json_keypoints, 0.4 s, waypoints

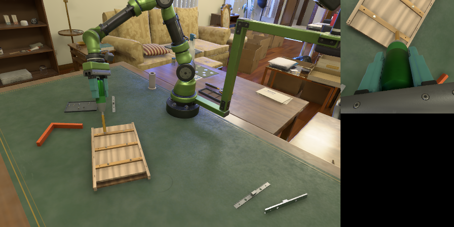R 389 -91 931, 20 42 -88, 91 26 33, 38. Camera 721 629 1331, -60 -60 -53, -73 69 5
{"arm": {"points": [364.9, -142.2, 1037.4, 362.4, -99.1, 921.8, 414.9, -83.9, 940.8]}}

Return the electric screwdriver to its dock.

{"arm": {"points": [274.1, -235.3, 1117.5, 282.0, -200.5, 1002.5, 300.5, -194.5, 1007.3]}}
